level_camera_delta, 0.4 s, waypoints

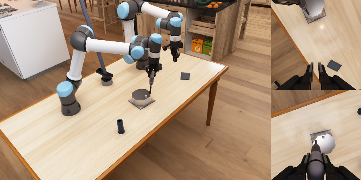R 57 847 1383, -12 99 2, -89 -10 -45, 31. L 234 792 1498, 0 100 -1, -28 1 96, 13. Camera 1093, -4 58 82, 100 8 0

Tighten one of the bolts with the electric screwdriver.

R499504500500500500490 L500500500
